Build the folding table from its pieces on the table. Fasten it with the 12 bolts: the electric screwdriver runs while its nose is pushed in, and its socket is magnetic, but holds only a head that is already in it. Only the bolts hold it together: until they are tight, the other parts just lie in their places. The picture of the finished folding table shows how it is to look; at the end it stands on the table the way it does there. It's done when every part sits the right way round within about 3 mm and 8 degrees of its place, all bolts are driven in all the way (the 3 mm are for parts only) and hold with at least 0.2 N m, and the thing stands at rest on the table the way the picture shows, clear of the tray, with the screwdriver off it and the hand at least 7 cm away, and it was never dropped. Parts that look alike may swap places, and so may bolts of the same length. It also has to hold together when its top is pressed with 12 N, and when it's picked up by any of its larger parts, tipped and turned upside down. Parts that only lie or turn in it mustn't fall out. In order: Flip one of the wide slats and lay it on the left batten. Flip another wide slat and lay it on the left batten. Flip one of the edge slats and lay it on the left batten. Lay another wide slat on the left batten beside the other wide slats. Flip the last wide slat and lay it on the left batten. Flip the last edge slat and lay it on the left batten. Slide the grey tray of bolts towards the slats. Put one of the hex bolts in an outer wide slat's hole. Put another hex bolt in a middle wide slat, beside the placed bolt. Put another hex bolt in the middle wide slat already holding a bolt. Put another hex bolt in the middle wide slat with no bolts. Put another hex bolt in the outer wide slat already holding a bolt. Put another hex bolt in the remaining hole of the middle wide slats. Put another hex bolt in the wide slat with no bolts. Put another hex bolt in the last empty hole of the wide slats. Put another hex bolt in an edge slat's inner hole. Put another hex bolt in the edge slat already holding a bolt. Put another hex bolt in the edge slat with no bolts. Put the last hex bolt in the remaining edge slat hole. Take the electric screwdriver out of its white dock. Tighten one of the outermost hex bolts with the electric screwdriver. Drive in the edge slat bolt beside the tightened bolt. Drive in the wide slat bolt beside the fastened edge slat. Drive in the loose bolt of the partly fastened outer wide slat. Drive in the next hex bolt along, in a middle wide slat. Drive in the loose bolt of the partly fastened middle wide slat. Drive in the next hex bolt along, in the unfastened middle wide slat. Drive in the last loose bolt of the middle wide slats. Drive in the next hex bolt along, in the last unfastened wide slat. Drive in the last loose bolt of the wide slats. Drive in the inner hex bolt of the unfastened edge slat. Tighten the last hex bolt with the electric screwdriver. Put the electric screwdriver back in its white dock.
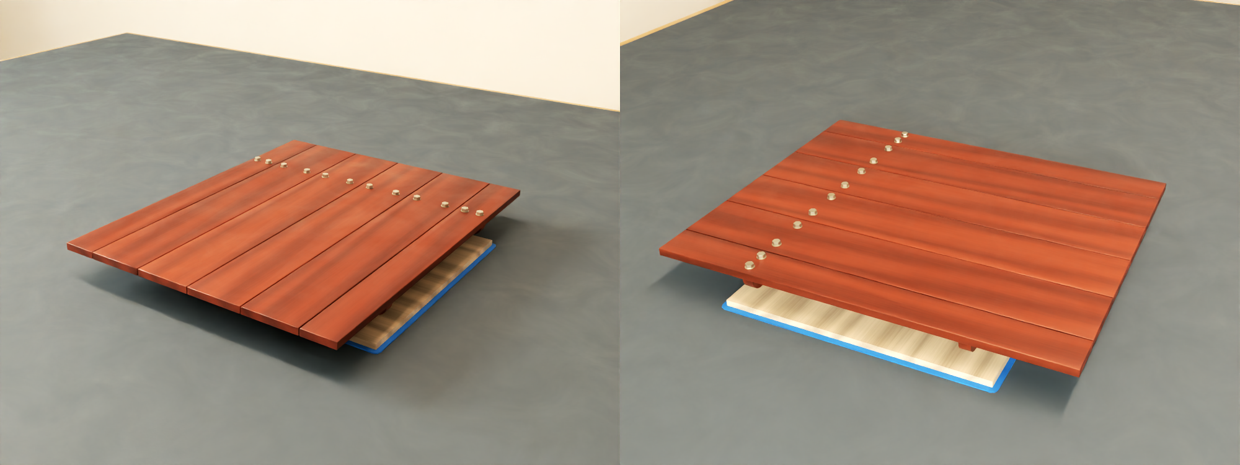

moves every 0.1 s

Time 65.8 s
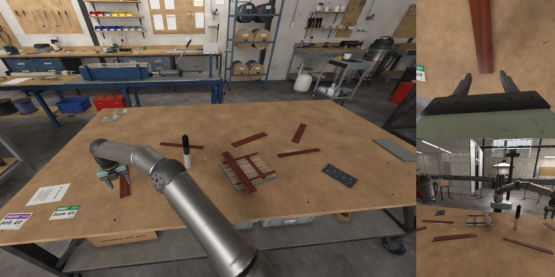C536 R394654370501600500592499539064e473588324

R500493500
Re502501502
hold
hold
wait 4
B500501500
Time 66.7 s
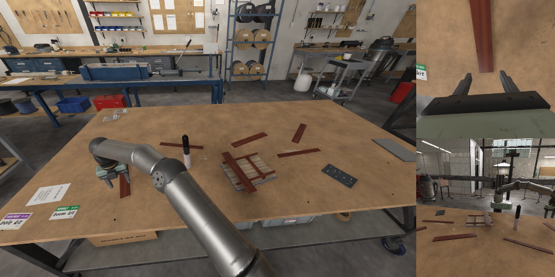C536 R394652370501600500592499539064e473588324

B500510500
B500526500
B500541500
B500550500
B500552500
